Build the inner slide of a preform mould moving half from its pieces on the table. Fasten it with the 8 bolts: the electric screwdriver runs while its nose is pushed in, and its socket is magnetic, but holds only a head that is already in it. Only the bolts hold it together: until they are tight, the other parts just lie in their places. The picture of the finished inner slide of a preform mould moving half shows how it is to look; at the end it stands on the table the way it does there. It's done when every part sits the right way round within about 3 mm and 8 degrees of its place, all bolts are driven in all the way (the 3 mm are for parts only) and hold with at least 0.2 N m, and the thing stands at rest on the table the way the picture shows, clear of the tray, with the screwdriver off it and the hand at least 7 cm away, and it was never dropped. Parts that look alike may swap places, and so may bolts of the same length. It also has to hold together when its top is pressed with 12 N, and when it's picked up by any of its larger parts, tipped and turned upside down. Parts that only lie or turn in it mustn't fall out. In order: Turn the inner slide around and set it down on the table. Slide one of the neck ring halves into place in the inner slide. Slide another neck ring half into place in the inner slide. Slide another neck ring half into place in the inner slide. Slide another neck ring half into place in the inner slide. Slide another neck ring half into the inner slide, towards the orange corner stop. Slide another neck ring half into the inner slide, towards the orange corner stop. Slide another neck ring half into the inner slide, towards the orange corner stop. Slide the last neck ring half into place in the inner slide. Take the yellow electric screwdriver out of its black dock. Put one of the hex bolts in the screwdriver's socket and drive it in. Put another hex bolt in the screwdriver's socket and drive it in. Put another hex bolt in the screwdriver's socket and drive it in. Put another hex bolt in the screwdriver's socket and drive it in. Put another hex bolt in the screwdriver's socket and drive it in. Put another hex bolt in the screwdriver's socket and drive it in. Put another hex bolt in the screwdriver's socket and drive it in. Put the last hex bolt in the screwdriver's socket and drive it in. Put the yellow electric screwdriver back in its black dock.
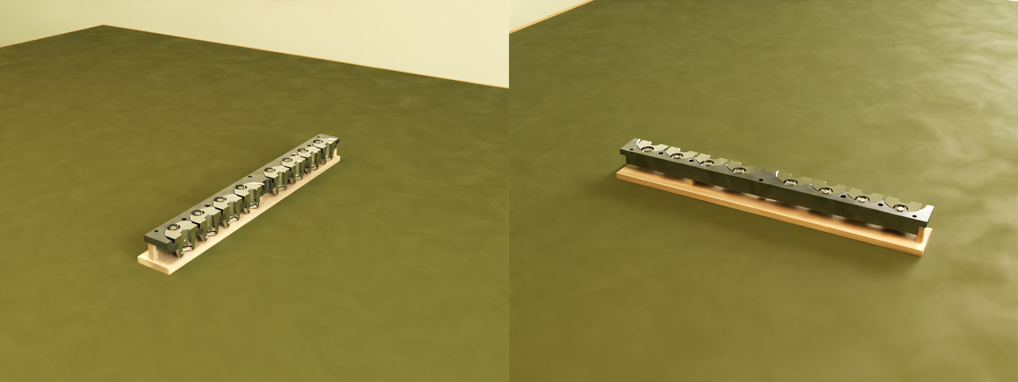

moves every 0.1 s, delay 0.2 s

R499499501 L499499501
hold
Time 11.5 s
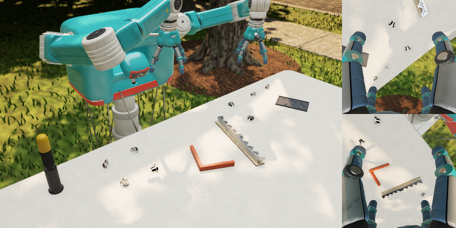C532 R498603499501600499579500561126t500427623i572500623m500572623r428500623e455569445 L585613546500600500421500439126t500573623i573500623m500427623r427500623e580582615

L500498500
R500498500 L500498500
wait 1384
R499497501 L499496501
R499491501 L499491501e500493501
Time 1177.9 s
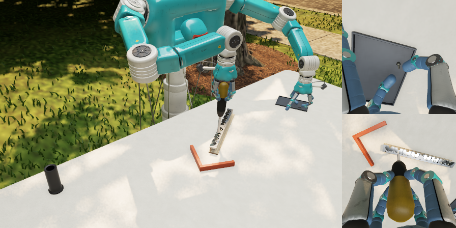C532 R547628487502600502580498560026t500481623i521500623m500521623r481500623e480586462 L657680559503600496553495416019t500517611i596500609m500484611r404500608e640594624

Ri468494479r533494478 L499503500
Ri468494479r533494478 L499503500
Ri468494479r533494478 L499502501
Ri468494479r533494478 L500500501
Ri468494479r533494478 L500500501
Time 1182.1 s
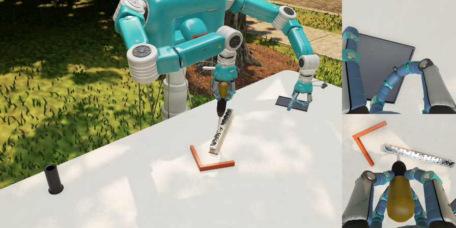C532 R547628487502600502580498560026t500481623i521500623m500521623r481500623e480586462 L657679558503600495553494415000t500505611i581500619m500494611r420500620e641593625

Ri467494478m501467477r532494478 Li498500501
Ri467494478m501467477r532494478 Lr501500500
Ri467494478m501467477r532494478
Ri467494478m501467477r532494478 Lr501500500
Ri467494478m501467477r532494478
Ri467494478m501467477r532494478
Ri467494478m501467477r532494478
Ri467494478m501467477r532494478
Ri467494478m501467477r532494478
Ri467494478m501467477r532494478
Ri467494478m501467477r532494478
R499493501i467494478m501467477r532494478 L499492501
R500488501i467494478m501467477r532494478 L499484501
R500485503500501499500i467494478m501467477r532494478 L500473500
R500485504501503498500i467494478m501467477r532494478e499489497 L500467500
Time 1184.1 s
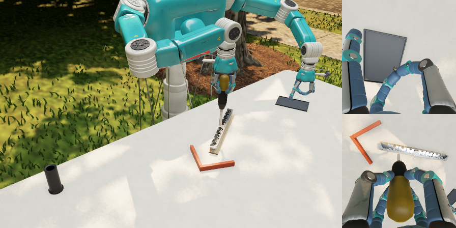C532 R548620490507600506585491552026t500481623i521500623m500521623r481500623e478582461 L654662558501600493543493410000t500505611i578500621m500494611r423500621e643584630

R502497525513519491500i467494478m501467477r532494478 L469496499490539501500t500496497
R502499529515520491500i467494478m501467477r532494478 L469497499489539500500
R501499531516520491500i467494478m501467477r532494478 L469498499488539499500
R502499531518520491500i467494478m501467477r532494478 L469498499487539497500
R503499530519520492500i467494478m501467477r532494478 L469498499486538496500
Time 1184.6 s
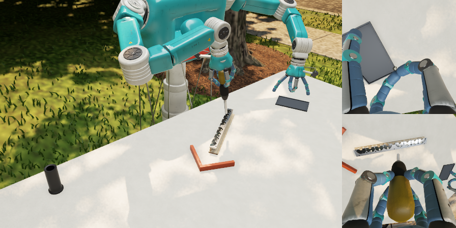C532 R550620504527593523593468517026t500481623i521500623m500521623r481500623e472591462 L638660557490597479476477406000t500505611i578500621m500494611r423500621e643583637

R503500528519518493500i467494478m501467477r532494478 L470498499485538495500e499499509
R502500527519517495500i467494478m501467477r532494478 L470497500484538494500
R502500525518515496500i467494478m501467477r532494478 L469497500484537493500
R502499523516512496500i467494478m501467477r532494478 L469498499483536491500
R503499519514510496500i467494478m501467477r532494478 L469498498481535490500
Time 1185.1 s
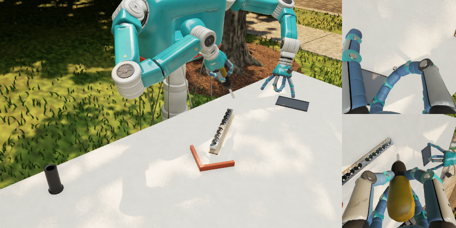C532 R552621519549578539587460472026t500481623i521500623m500520623r481500623e466606467 L621660556478591464420463454000t500505611i578500621m500494611r423500621e642584642

R503500516512508497500i467494478m501467477r532494478 L469498499481534490500
R504501512509506498500i467494478m501467477r532494478 L468498500480534488500
R505501508506504499500i467494478m501467477r532494478 L468499499479533487500
R507502505i467494478m501467477r532494478 L470498499481529488500
R507502503i467494478m501467477r532494478 L474497499484523490500
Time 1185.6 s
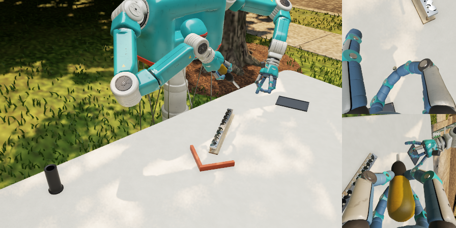C532 R554622528560565547579464450026t500481623i521500623m500520623r481500623e464616473 L604660555468581451406478525000t500505611i578500621m500494611r423500621e640588645

R507502502501500499500i467494478m501467477r532494478 L478495500488516493500
R506502502i467494478m501467477r532494478 L482494500493509496500
R505502502i467494478m501467477r532494478 L486494501
R504500501500500500500i467494478m501467477r532494478 L491494500
R502498501t500523487i467494478m501467478r532494478 L495495500500500500500m500507494
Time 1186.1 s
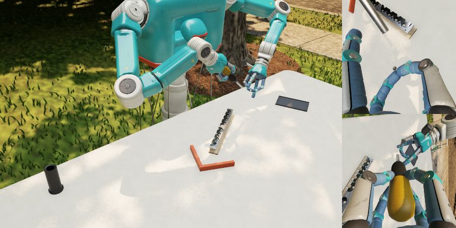C532 R558624529560564547578465448026t500481623i521500623m500520623r481500623e466617474 L592658555462574444417500556000t500505611i578500621m500494611r423500621e639591645

Ri467494478m501467478r532494478
Ri467494478m501467477r532494478 L499498501
Rt500524486i467494478m501467477r532494478
Ri467494478r532494478 Lm500507495
Ri467494478r532494478
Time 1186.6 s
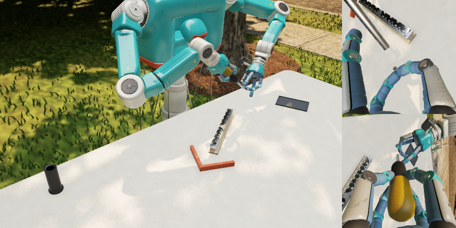C532 R559624530560564547578465448026t500481623i521500623m500520623r481500623e467617475 L590657555462574444417500556000t500505612i578500621m500494611r423500621e639591645

Ri467494478m501467478r532494478
Rt500523487i467494478m501467478r532494478 L500498501500500499500
Ri467494478m501467478r532494478
Rt500524486i467494478r532494478
Ri467494478m501467478r532494478
